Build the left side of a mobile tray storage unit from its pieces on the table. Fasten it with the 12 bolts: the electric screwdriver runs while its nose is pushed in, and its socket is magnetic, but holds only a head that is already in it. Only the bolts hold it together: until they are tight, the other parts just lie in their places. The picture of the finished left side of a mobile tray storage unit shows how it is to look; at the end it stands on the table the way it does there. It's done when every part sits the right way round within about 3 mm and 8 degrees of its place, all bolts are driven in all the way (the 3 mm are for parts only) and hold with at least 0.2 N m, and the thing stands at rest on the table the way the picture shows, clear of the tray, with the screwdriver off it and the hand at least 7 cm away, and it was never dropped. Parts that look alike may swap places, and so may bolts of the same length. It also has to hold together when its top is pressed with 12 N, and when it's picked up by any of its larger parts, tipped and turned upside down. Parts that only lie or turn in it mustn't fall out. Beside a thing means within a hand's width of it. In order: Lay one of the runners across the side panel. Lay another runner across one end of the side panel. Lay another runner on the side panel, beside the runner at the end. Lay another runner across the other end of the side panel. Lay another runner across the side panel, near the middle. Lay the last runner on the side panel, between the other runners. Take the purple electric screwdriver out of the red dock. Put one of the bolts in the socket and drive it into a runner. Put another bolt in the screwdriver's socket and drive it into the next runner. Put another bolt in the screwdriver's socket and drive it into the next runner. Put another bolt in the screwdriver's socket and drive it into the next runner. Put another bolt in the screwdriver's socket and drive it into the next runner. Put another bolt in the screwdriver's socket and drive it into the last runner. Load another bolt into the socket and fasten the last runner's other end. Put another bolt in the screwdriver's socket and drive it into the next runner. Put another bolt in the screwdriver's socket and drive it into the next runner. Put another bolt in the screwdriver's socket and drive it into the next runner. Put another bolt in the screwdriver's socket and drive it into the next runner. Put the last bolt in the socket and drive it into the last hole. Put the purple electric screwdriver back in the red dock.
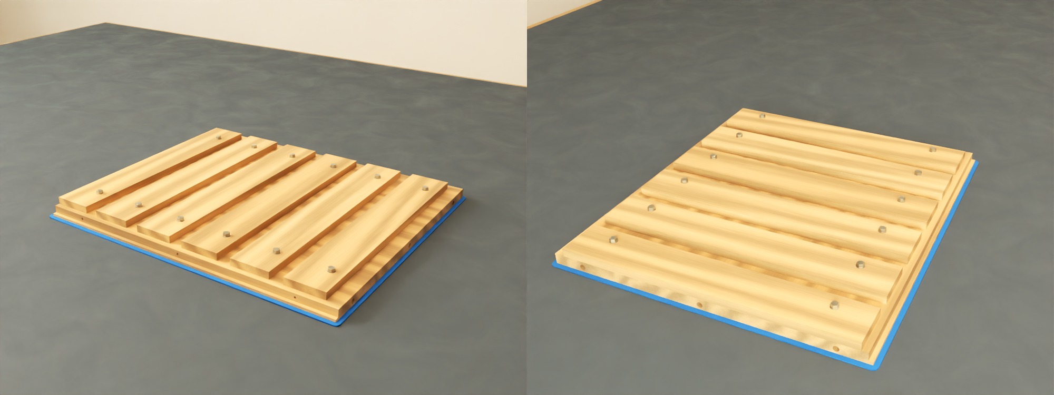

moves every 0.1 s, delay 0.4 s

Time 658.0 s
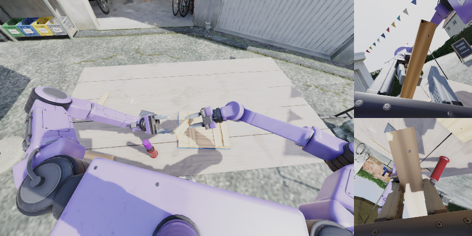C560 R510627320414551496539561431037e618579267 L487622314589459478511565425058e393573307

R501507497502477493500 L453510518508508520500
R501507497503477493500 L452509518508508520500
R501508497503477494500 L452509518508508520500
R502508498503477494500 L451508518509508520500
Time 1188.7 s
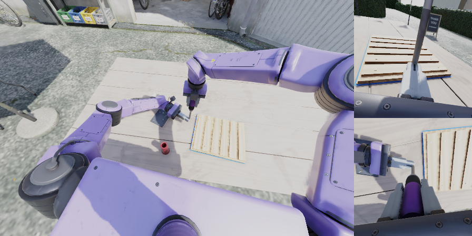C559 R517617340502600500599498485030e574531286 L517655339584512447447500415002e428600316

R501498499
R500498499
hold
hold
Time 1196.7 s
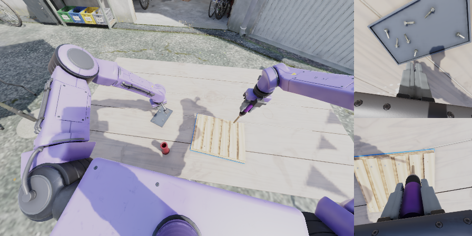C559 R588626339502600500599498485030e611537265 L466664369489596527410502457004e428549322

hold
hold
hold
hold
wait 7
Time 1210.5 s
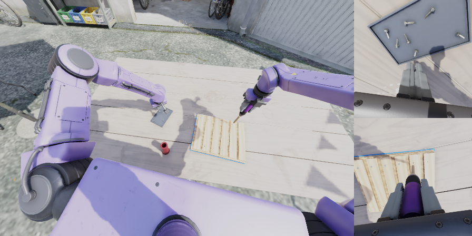C559 R588626339502600500599498485030e611537265 L466664369489596527410502457004e428549322

hold
hold
hold
hold
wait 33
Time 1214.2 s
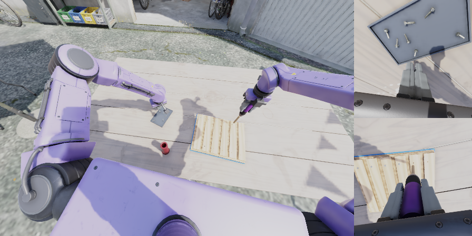C559 R588626339502600500599498485030e611537265 L466664369489596527410502457004e428549322

hold
hold
hold
hold
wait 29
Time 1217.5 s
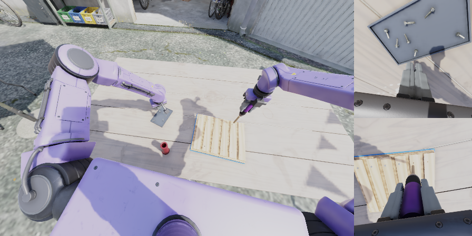C559 R588626339502600500599498485030e611537265 L466664369489596527410502457004e428549322

hold
hold
hold
hold
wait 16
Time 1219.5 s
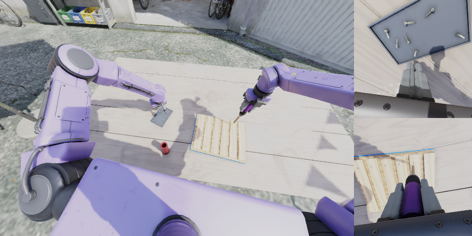C559 R588626339502600500599498485030e611537265 L466664369489596527410502457004e428549322

hold
hold
hold
hold
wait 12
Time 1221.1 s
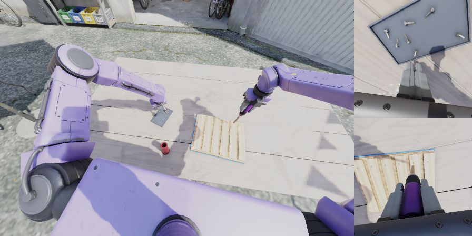C559 R588626339502600500599498485030e611537265 L466664369489596527410502457004e428549322

hold
hold
hold
hold
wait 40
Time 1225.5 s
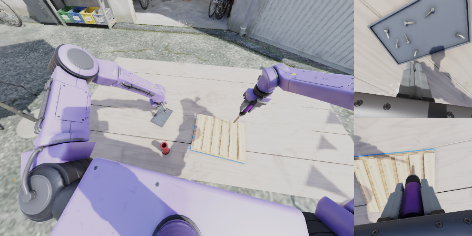C559 R588626339502600500599498485030e611537265 L466664369489596527410502457004e428549322

hold
hold
hold
hold
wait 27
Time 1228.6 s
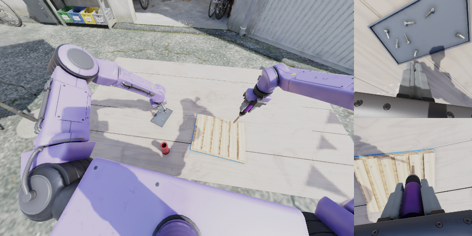C559 R588626339502600500599498485030e611537265 L466664369489596527410502457004e428549322

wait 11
R500499500
R500501500 L500503499
R501503501 L500508499501500501500
R501507501 L500514499
R502510502 L500518499500501501500e504513503
R501511501 L500516499500501500500
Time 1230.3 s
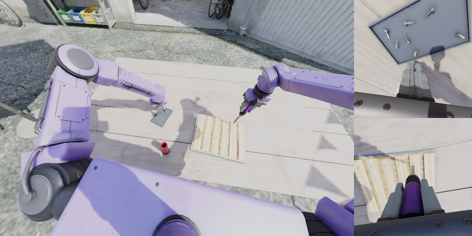C559 R588626339502600500599498485030e611537265 L466664369489596527410502457004e428549322

R501508501 L500512499
R500505500 L501506498
R500504500 L501503496
R500504500 L502501494
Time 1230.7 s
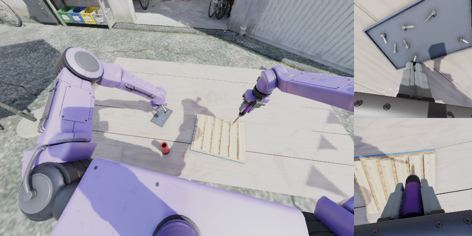C559 R588629339502600500599498485030e611538266 L466668369488595528410501457004e430553323

R500503500 L502500494
R500502500 L502500495
L502500495
L502500494
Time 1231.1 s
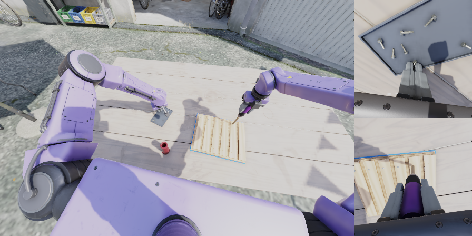C559 R588631339502600500599498485030e611539267 L467670368488595528410501457004e430553323

L503499494
L503499494
L503500495
L502500494
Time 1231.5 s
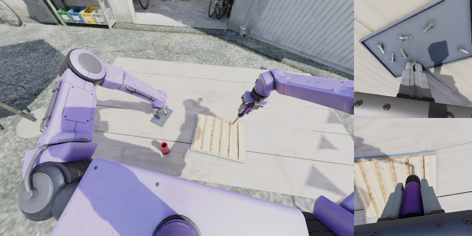C559 R588632339502600500599498485030e611539267 L467670366488595528410502457004e431553323

L502500495499500500500
L501500496497500498500
L501501498495500497500
L500502499493500496500
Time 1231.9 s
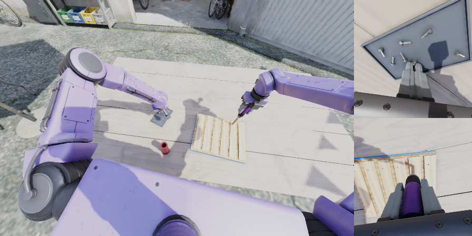C559 R588632339502600500599498485030e611539267 L468670365488595528410502457004e432552323

L500502500492500496500
L500502500491500496500
L500502500491500496500
L500502500491500496500
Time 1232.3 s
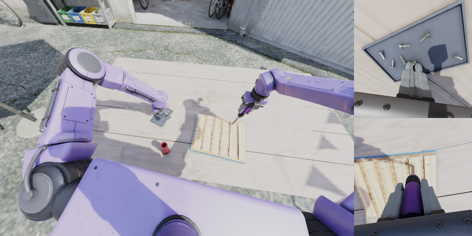C559 R588632339502600500599499485030e611539267 L469670364491597524410502457004e430553323

L500502500492500496500
L500502500493500496500
L499502499494500497500
L499502500496500498500
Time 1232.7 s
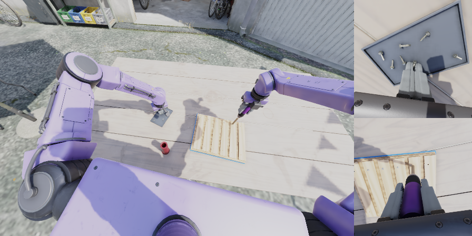C559 R588632339502600500599498485030e611539267 L469671364495599513410501457004e426556323

L499502500497500499500
hold
hold
L500501500
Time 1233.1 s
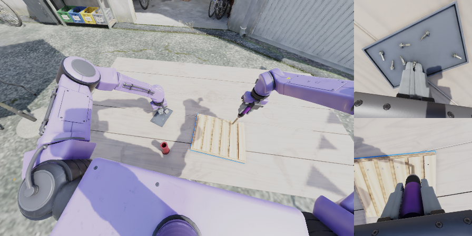C559 R588632339502600500599498485030e611539267 L469671364499600506410502457004e424559323

hold
hold
hold
hold
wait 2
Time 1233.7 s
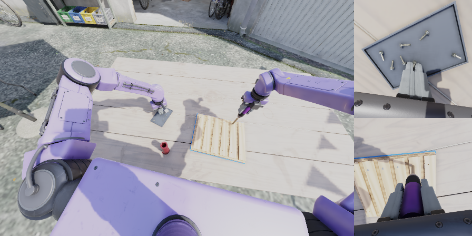C559 R588632339502600500599498485030e611539267 L469671364500600504410501457004e423559323

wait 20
L500501500500500500495
R500500500
R500501500
R500503500 L499501500
R500504500
R500505500
R500506499 L500500500
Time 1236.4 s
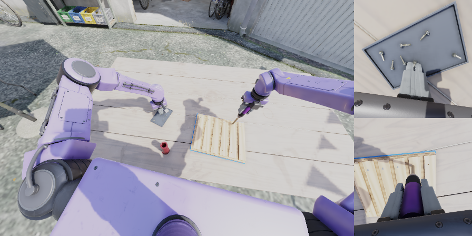C559 R588632339502600500599498485030e611540267 L469671364500600504410502457002e423559323

R500506500 L501493500
L504485498498499499500
L515481491489495494500
L528483482477490488500e493515500
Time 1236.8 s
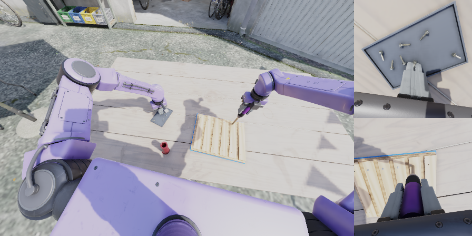C559 R588633340502600501599499485030e612540268 L469672364500600504410502457002e424560323

R501505499 L540487476468487482500
L547490472464485478500
L551490472463484474500
L552489472464484472500e505545499
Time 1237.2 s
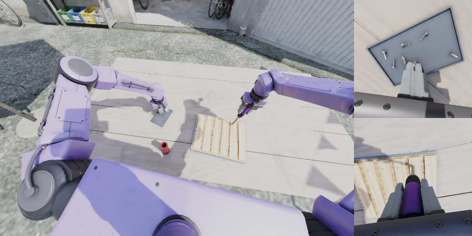C559 R588633340502600500599498485030e612540268 L471667362503600499411502454002e422559323

L553487474465484470500
L552486475466484469500
R500505500 L552486477468484468500
L550485479470484467500e506551489
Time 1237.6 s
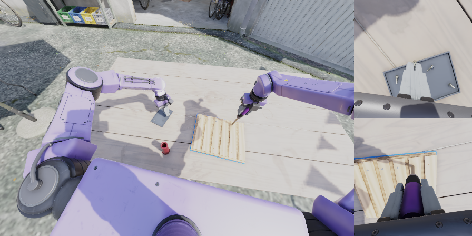C559 R588634339502600501599498485030e612541268 L486664353530588463421501439002e424572323

L545486482474485469500
L538488485478486472500
L528490490483490478500
R501505499 L519494493489493485500
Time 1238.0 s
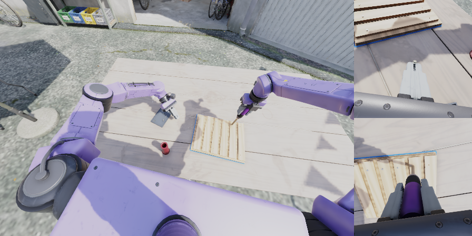C559 R588635340502600501599498485030e612541269 L503660345563553444433501426002e426588321

L511497496494496491500
hold
hold
R500505500 L501500501
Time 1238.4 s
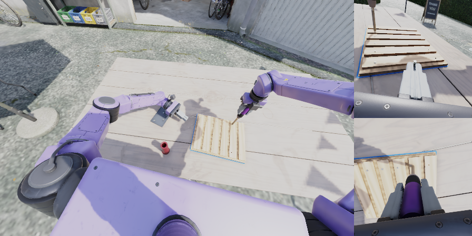C559 R588634340502600500599498485030e612540268 L515655340582517446445500417002e428599317

hold
hold
hold
R501505499
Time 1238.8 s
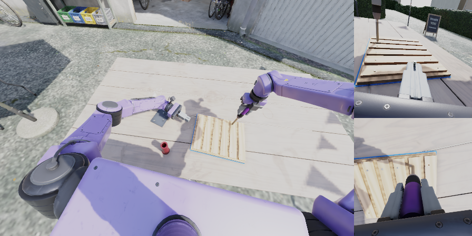C559 R588634340502600501599498485030e612541268 L517655339584511447447500415002e429600316

hold
R501505500
R501505500
hold
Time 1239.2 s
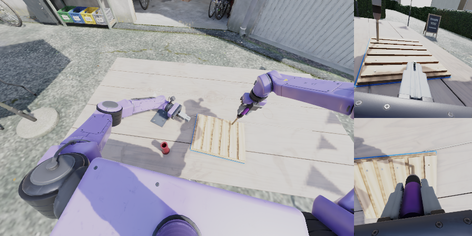C559 R588634340502600500599498485030e612541269 L517655339584511447447500415002e429600317

hold
hold
R501505499
hold
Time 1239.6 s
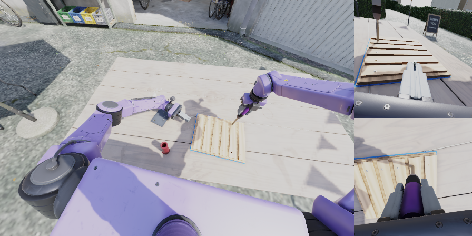C559 R588635340502600500599498485030e612541269 L517655339584511447447500415002e429600317

hold
R500505500
hold
hold
